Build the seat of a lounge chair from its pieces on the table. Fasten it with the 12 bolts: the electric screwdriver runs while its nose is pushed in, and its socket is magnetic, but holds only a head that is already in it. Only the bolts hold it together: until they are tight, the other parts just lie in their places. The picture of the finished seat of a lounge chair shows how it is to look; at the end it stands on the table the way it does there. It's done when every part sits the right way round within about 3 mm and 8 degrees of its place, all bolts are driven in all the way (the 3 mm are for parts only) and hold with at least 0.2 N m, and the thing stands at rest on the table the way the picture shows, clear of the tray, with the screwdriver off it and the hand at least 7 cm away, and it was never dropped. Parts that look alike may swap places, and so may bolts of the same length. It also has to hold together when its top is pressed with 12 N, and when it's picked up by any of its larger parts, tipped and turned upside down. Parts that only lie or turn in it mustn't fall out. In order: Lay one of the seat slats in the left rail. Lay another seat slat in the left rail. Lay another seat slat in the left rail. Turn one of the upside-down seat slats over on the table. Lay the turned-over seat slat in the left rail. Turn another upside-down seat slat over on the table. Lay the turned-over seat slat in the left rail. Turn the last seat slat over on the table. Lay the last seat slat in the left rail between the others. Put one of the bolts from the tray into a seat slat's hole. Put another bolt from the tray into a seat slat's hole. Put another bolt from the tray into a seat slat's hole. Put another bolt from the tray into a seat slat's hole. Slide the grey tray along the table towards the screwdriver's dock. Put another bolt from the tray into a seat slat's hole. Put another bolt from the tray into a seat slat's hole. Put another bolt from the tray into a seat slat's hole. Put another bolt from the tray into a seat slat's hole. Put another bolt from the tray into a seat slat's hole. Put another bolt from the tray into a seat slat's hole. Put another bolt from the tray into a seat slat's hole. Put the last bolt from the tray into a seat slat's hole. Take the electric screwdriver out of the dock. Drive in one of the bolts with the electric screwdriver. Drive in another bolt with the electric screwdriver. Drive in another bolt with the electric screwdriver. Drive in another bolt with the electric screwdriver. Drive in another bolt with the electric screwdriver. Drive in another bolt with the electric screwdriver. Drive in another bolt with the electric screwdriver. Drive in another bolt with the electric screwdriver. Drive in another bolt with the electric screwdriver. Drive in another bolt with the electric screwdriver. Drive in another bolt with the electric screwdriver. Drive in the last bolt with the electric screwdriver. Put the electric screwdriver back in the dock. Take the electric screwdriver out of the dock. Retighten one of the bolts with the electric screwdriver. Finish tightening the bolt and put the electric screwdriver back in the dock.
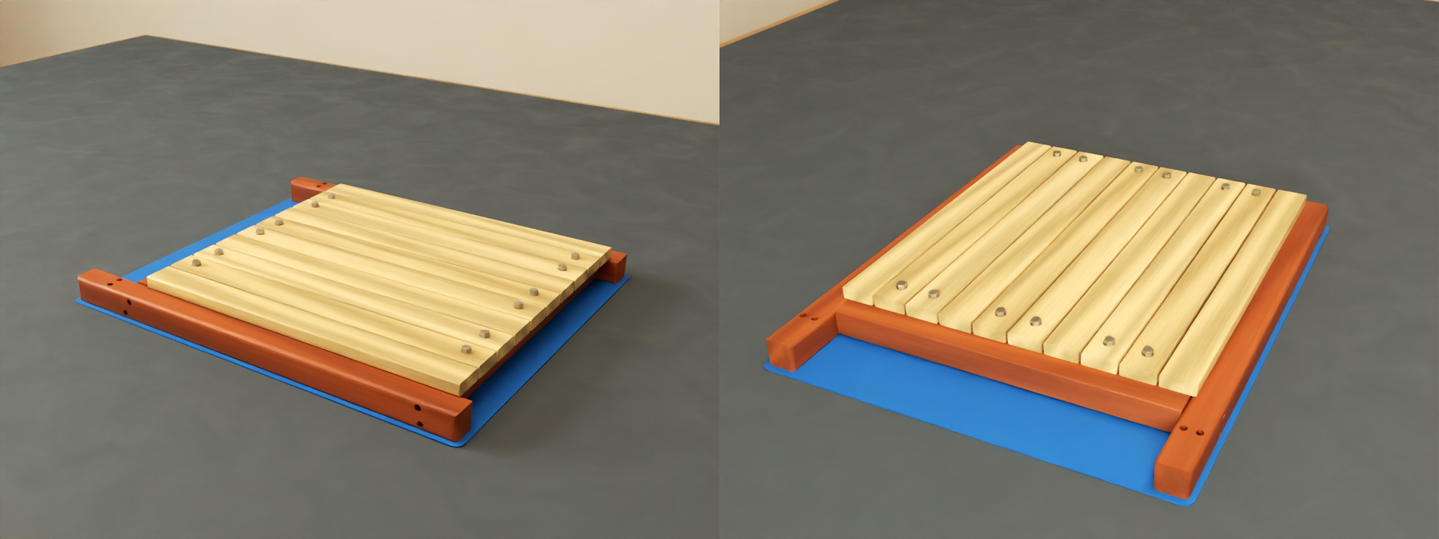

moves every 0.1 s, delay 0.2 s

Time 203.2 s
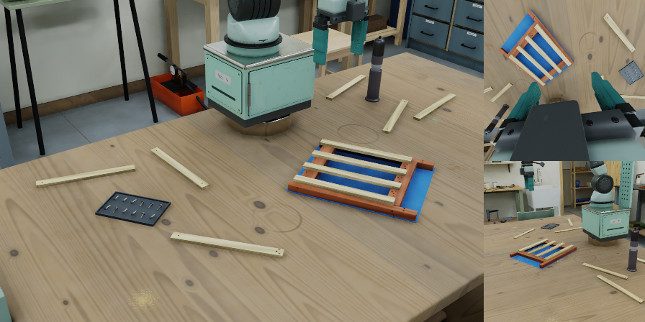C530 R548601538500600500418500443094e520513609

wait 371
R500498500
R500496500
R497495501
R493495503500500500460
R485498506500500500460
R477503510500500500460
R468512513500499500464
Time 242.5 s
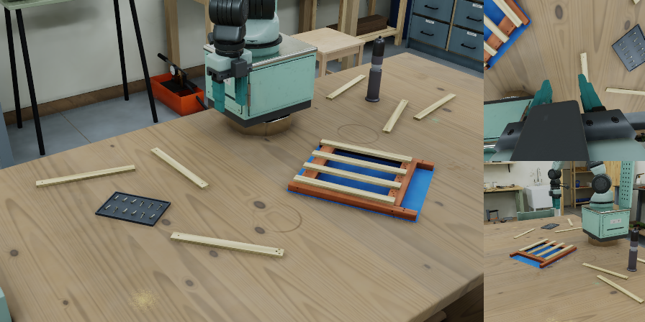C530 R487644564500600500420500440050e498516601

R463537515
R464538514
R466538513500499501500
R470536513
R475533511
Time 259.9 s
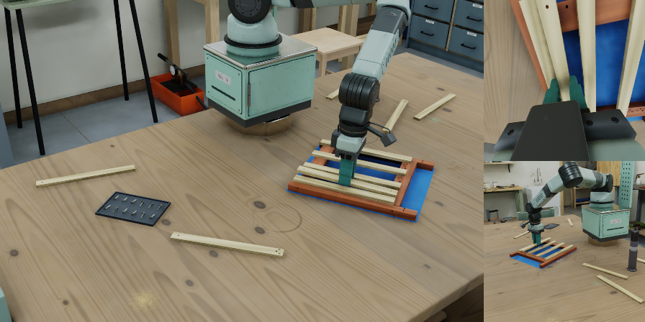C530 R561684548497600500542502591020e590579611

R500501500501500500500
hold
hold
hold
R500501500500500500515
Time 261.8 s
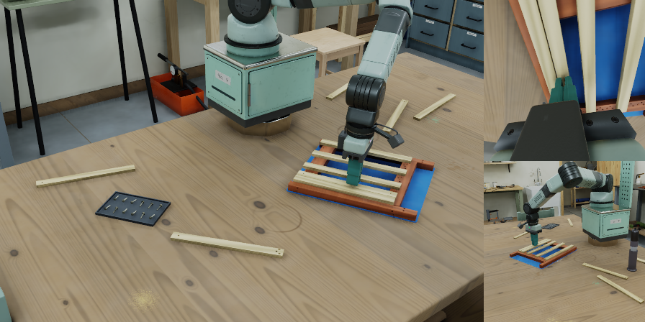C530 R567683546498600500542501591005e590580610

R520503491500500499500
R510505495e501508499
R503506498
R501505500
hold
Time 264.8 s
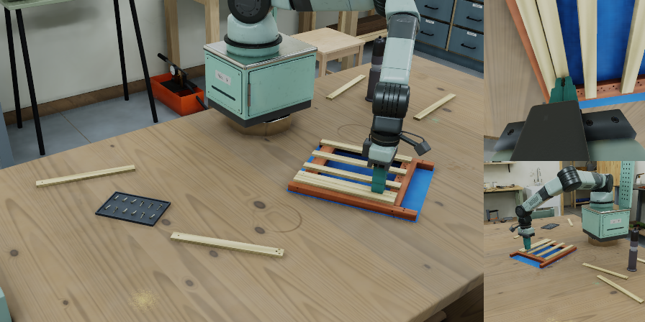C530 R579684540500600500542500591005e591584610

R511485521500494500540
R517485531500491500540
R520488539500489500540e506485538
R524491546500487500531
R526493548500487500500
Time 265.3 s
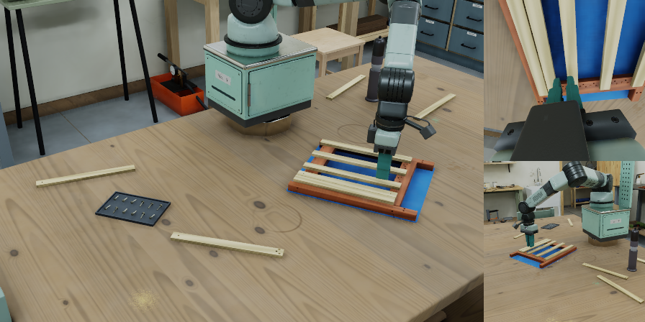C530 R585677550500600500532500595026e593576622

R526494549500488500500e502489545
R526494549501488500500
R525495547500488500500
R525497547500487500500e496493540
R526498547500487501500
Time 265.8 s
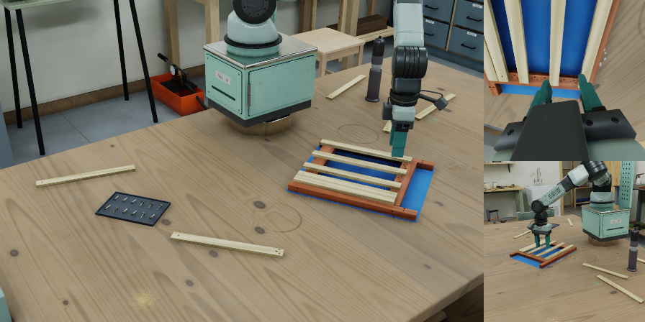C530 R599674575500600500510500599050e594569645

R527497550501487500500
R527497550501488500500e491496537
R527499551500487500500
R526500549500487500500
R526500548500487500500e490500531
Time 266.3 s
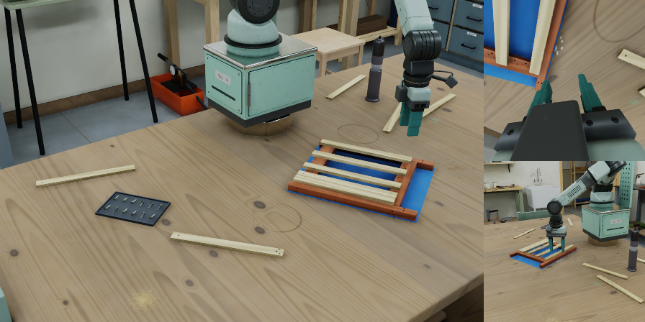C530 R612672600500600500487500599050e590567665

R526499547500488500500
R527500551500487500500
R526501550500488500500e490506526
R527502550500487500500
R527503549500487500500
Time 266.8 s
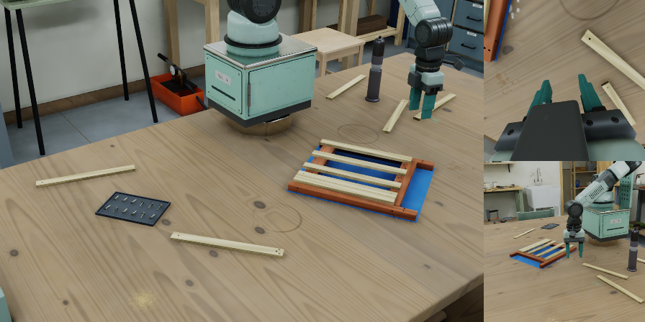C530 R625672622500600500467500594050e586567677

R527503550501487500500e493511519
R526504548501488500500
R527504546500488499500
R526506545500488499500
R524507543500488500500e499519509
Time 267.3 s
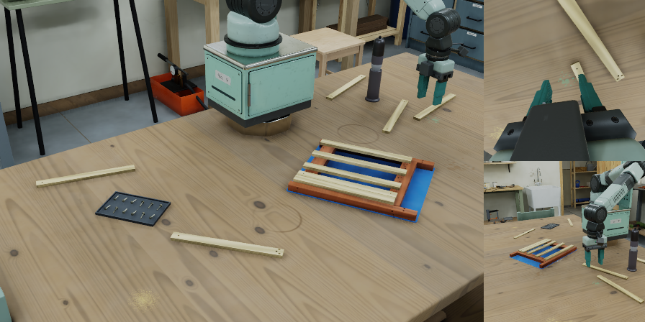C530 R641674650499600500445500584050e582574689

R520510538501488500500
R517512531501490499500
R512512522501493499500
R508511515500495500500
R505508507
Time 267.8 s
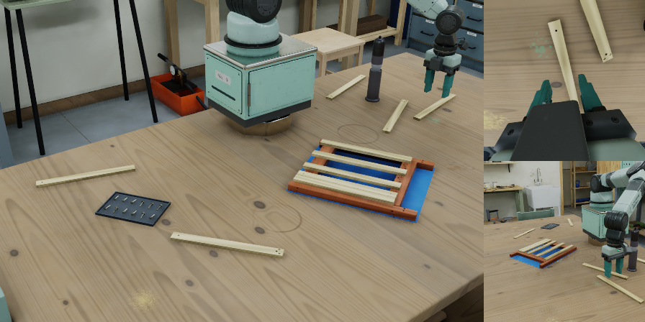C530 R651678668500600500431500572050e583582692

R502506504
R501502501
hold
hold
hold
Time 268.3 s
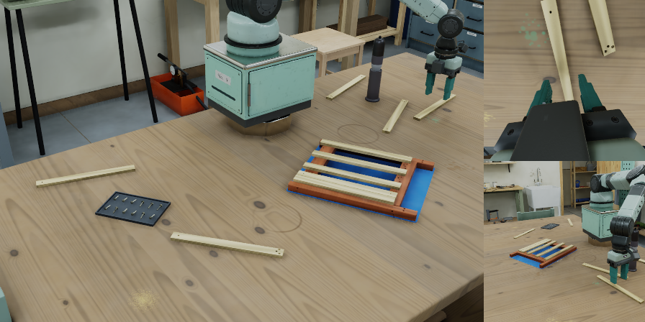C530 R653682672500600500427500569050e583586691

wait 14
R500500500500500500486
R500503500
R500506500
R500511500
R500515500
R499517500
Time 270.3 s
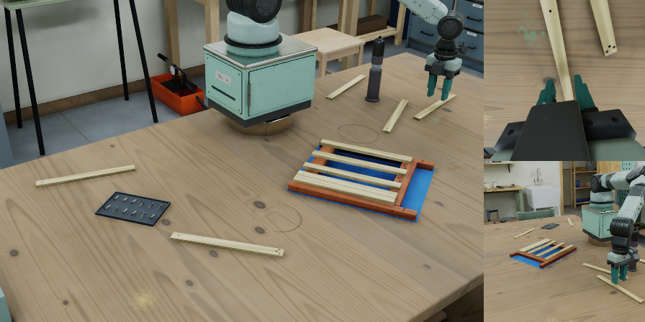C530 R654684672500600500427500569036e584587691

R500515500
R500510500
R500506499e500507501
R500503500
hold
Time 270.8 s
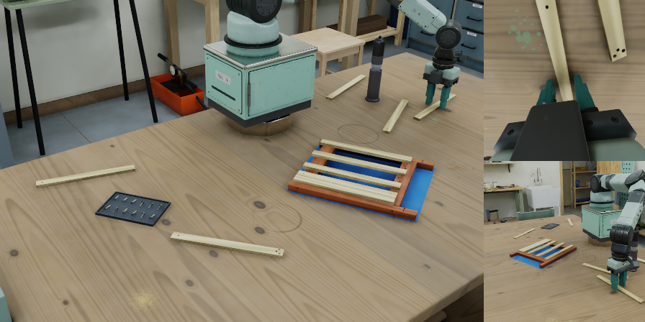C530 R653691672500600500427500569036e585592690

hold
R500500499500500500464
hold
hold
hold
hold
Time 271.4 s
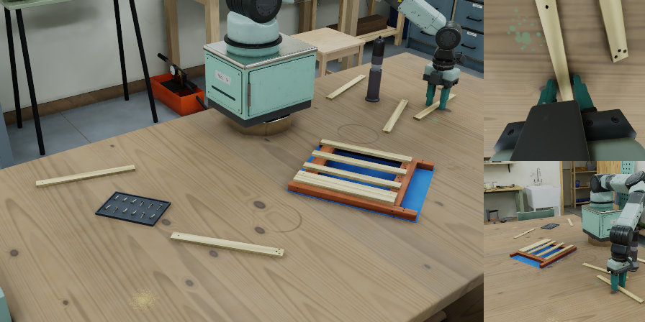C530 R653691672500600500427500569021e585592691

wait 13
R500498500
R500496500
R499491499498498500500
R498486496497497501500
R496478492494494502500
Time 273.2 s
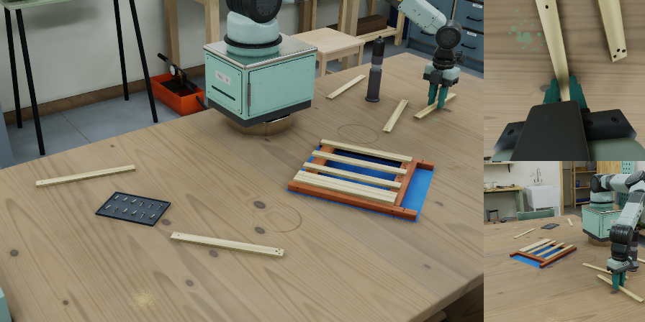C530 R653689672500600499427500568020e584591691

R492472485491492504500
R487466479489489506500
R484462472487488507500
R481462468487487507500e488483512
R479463465487487508500
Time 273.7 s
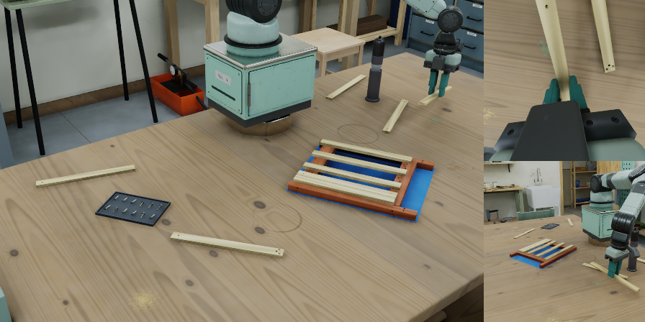C530 R649676665495599486418504557020e582585694

R478464462487487509500
R477467461487488509500
R476470461487488510500
R477474462487488511500
R481482468488489510500e494502508
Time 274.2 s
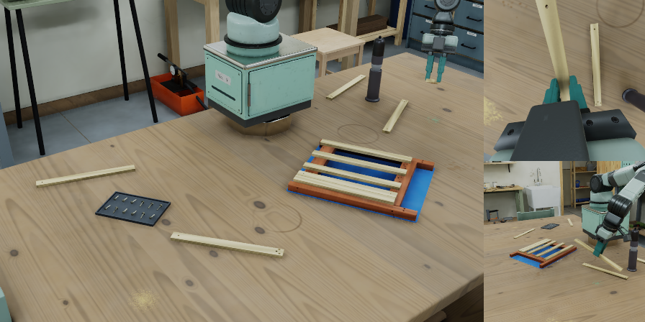C530 R638658647487592462407502537020e576576699

R485490475490491509500
R490496484493494506500
R495500491496497504500
R498501496
hold
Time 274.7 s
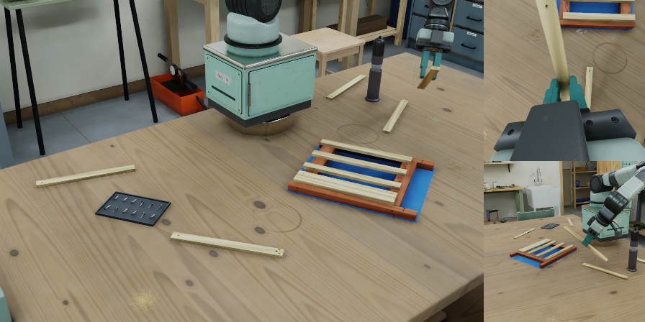C530 R630652634481581445403492522020e573576702

hold
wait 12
R500499499500500499500
R499498499500501498500
R497496497501504497500
R494495495501508495500
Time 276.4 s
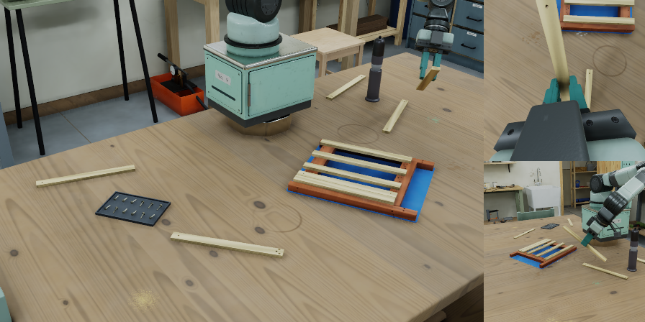C530 R629651633481581445403493523020e573576702

R490495491502511492500
R487496488502513490500
R484498484503515490500
R481501482503516490500
R480503480503517490500
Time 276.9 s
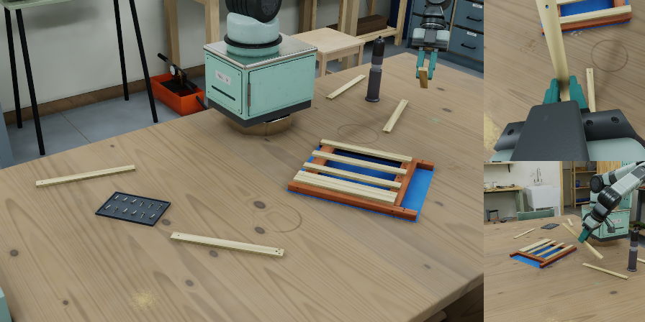C530 R625650629482585450408504539020e572572702

R480505479503516490500e502492494
R480507479503516491500
R479508479503516491500
R479508479504517491500
R479509479504518491500
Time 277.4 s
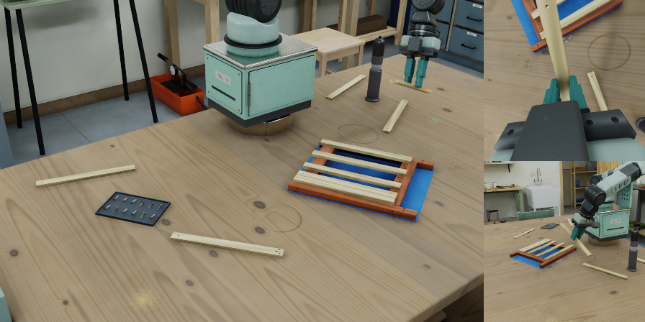C530 R613653617485591461427517566020e573566697

R478510479504518492500
R479510481504517493500
R480510481504517493500e511496481
R480511480504518493500
R479512479504518494500
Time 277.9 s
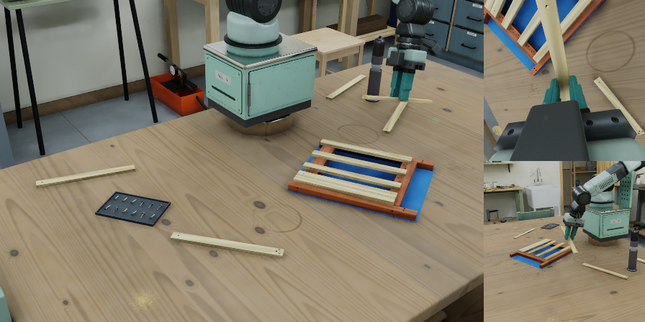C530 R603657608488595471451520585020e577562690

R480513480504518494500
R480513481504518494500
R479514481504518495500
R479514480505518495500e514502468
R481514482505518495500
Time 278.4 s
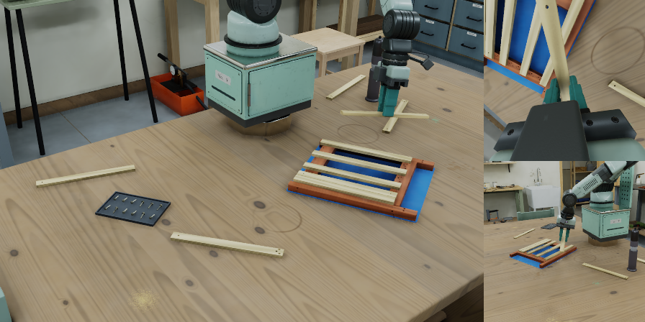C530 R591664597491598482487517598020e585560673

R482515482505519496500
R484515484505518497500
R486515486505518497500
R487516488505519497500
R491516491505517498500
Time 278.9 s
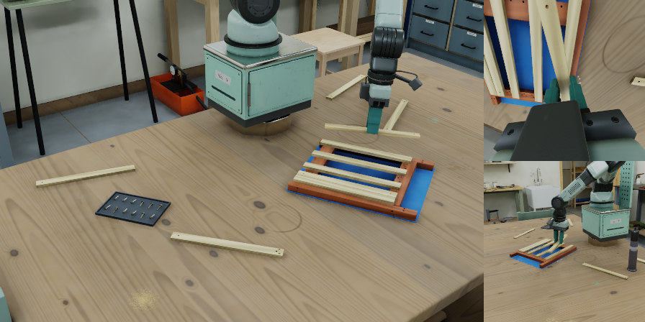C530 R582672588494600494521508598020e590563656

R493516493504514498500e507513479
R496514496502509499500
R498512498501506499500
R499509499
R499506499501501500500
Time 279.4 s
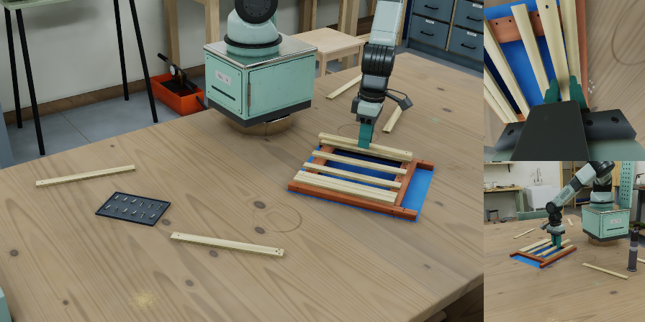C530 R579680585496600500542501591020e593568646

R500503500
R500501501500500500500
hold
hold
hold
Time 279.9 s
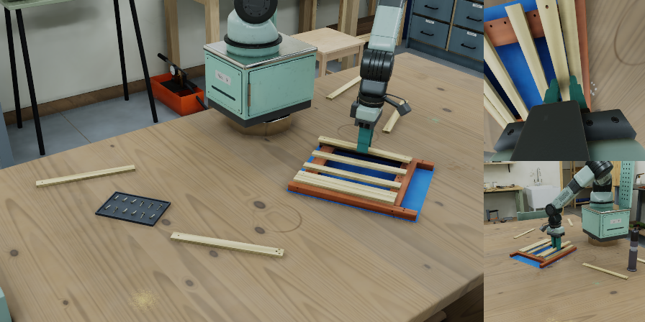C530 R579682585497600501542501591020e594569645

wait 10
R500501499
R500503499
R500505499
R500505500
R500505500
R500505500
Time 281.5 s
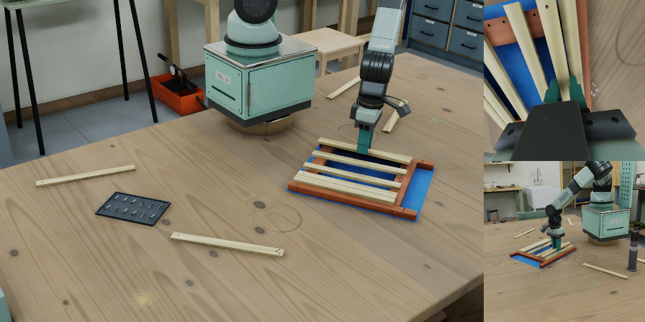C530 R579683585497600501542501591020e594571644

R500504500
hold
hold
R500500500
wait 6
R500500500501500500514
R501500500501500500506
hold
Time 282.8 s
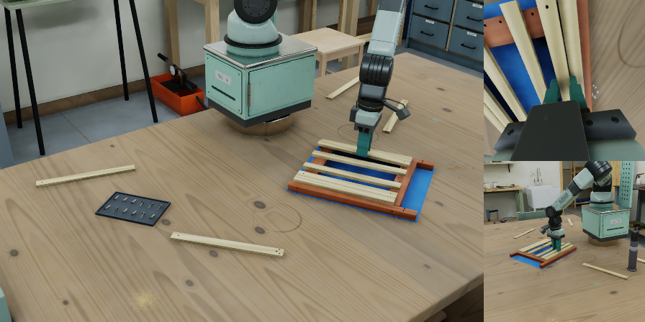C530 R579685585497600501542501591020e594572644

R500500500
R500499500
R500498499
R505497497499500499481
R512496495
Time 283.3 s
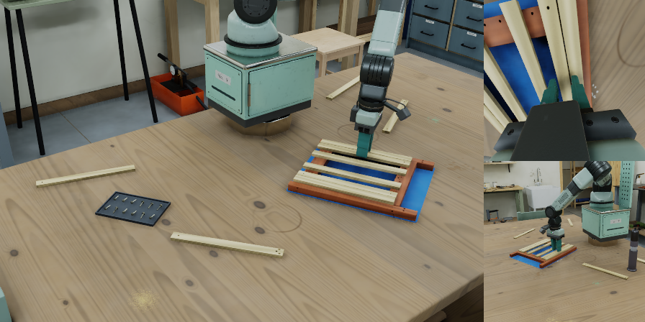C530 R579684585497600502542500591026e594571643

R521496491
R530498487500500499500
R533500485500500498500e503509495
R530501486499500498500
R521503490
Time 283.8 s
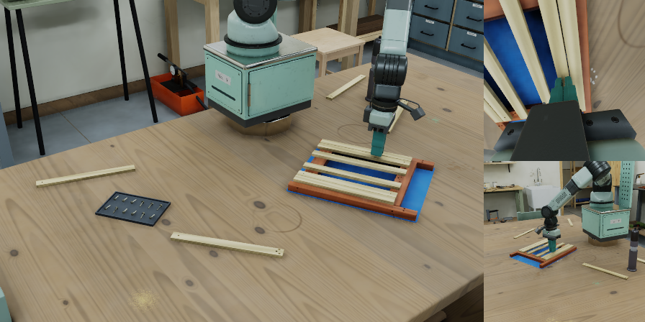C530 R590683580499600501542500591005e595572642

R512505495
R505506498
R502505499
hold
hold
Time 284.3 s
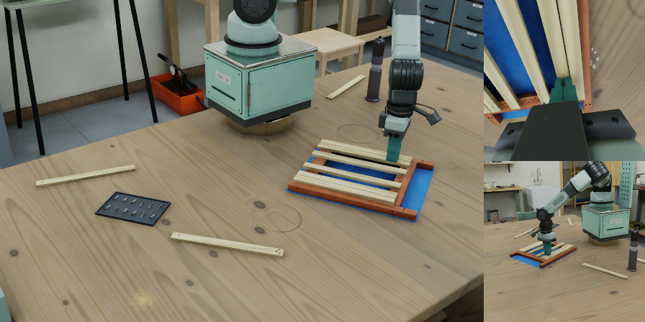C530 R596685577500600500542500591005e595575641

hold
hold
hold
hold
hold
hold
hold
hold
hold
hold
hold
hold
R500503500
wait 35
R500502500
R500500500
R499498500
R496493499
R490488496500499500500
R480486493500497500500
R470486490500496500540e496487490
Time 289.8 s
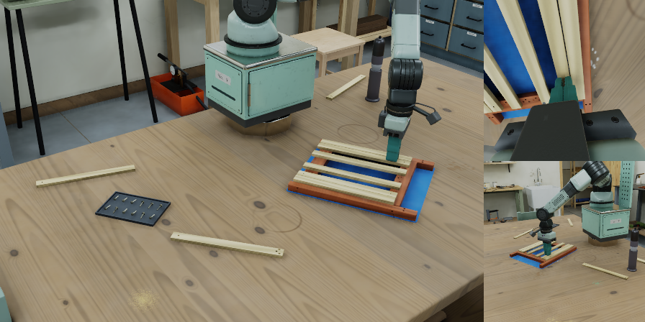C530 R596684577500600500542500591005e595574641

R461487488500495500540
R454489486500495500540
R448492486500494500531e494490474
R447493487500494500500
R445494488500494500500e493495471
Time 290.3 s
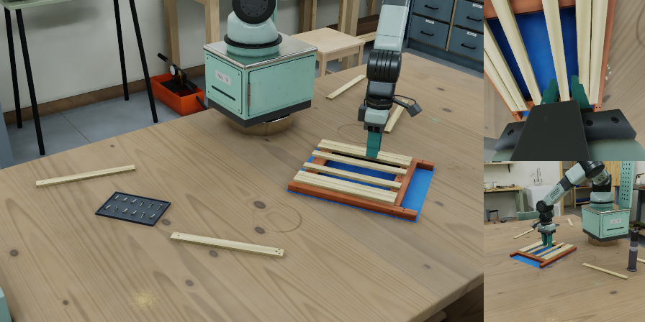C530 R577677571500600500535500594041e592566631

R448494489500494500500
R446495490500494501500
R445496490500494501500e490501464
R447497491500494500500
R446497491500494500500
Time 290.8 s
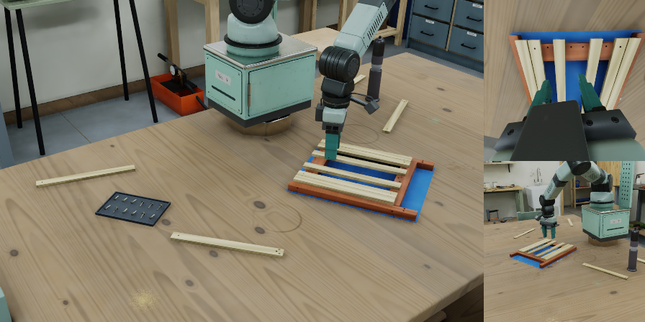C530 R552674566500600500526500597050e588564618

R445498491500494500500e483507458
R444499492500494501500
R444499493500494501500
R445499494500494500500e474510457
R445499495500494500500
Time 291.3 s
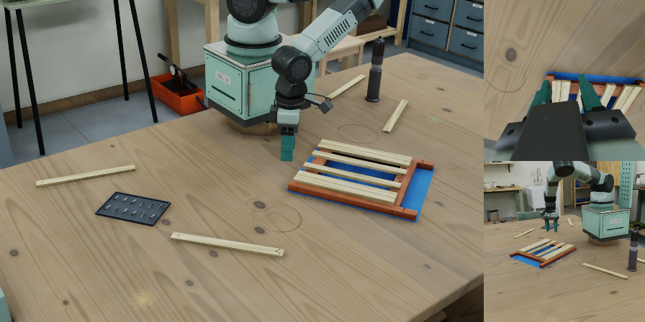C530 R524673562500600500515500599050e580567597

R443500495500493500500
R441500495500493500500e461511457
R443500496500494501500
R443500498500494501500
R444500498500494500500e454511468
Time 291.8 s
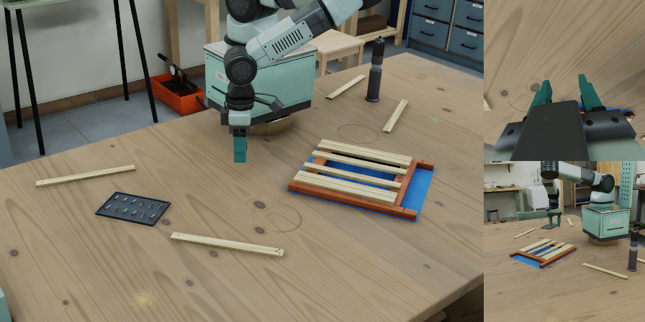C530 R494672560501600500504500600050e562572575

R443500500500494500500
R443501500500494500500
R443501500500494500500e449511478
R445501500500494501500
R444502502499494501500
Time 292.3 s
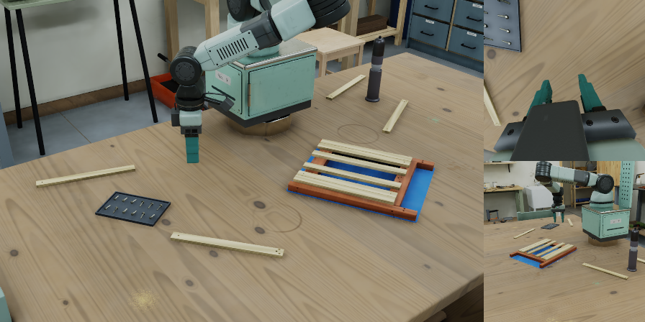C530 R462673560501600500492500600050e532578557

R445503503499494500500e449512489
R445503504500494500500
R445503504500494500500
R445504504500494501500e449512499
R445505506500494501500
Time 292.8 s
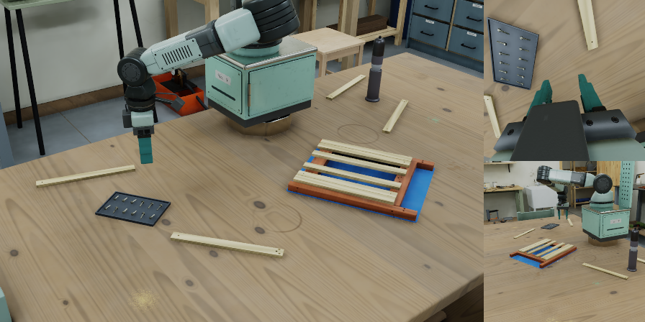C530 R437674562501600500482500598050e511583552

R448507507500494500500
R453508506499494500500e456513507
R460510506499495501500
R468510506500496501500
R479510504
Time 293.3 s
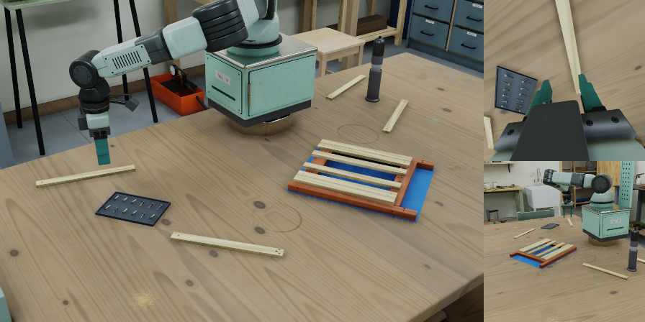C530 R410677565501600500471500596050e485589554

R487509503500498500500
R493507501
R497505501
hold
hold
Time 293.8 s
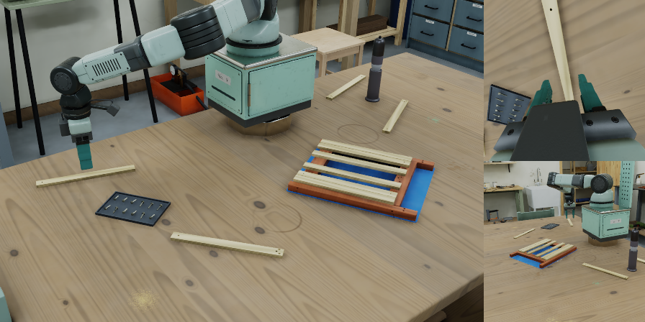C530 R399681567501600500467500594050e474594557

hold
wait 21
R500500500500500500486
R500503500
R499507499
R499512500
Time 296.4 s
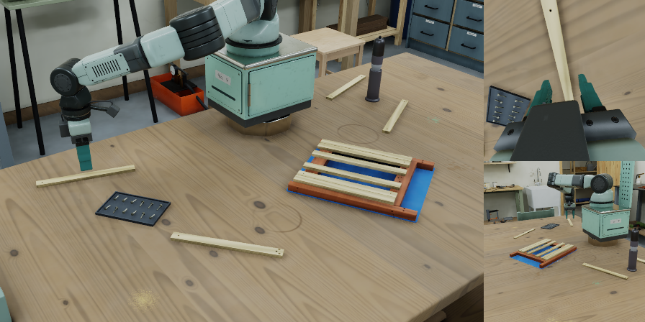C530 R399682567500600500467500594050e474594557

R500516500e499512500
R501516500
R500513500
R499509500
R500506500
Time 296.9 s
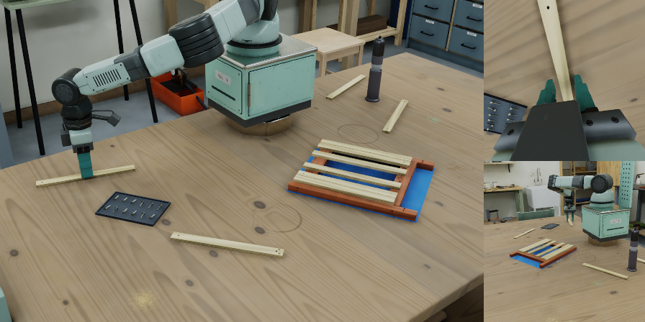C530 R399689567501600500467500594036e473598557

R500503500
hold
hold
R500500500500500500464
hold
hold
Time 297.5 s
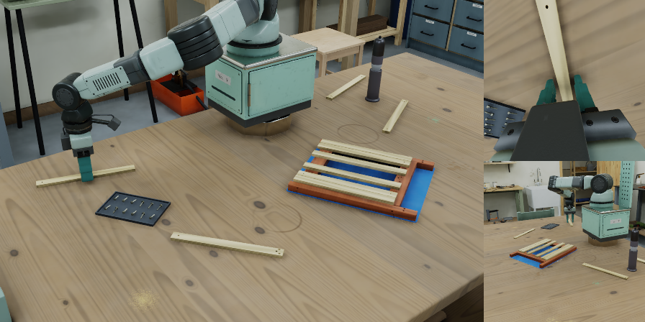C530 R399691567500600500467500594036e473600557

hold
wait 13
R500499500
R500497500
R501493499499500500500
R503489497
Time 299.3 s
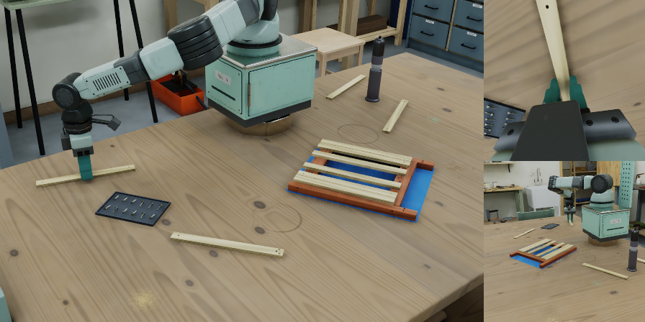C530 R399691567500600500467500594021e473599557

R508484493497500500500
R515478487495500500500e517483495
R522475481494500500500
R528473476493499500500
R533474472492499500500
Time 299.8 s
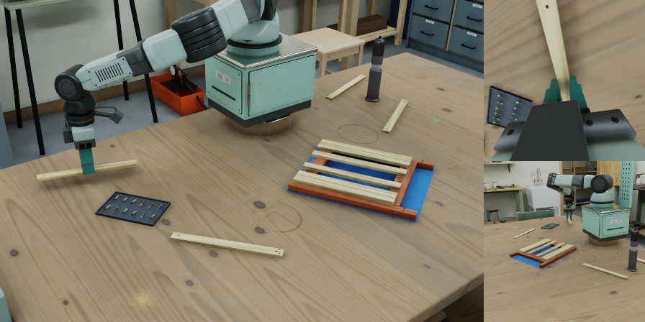C530 R403683563500600495467505594021e479592555

R538474468491499500500e537473496
R540476466491499500500
R540476466491499499500e538476500
R539478466491500499500
R539478465491500500500
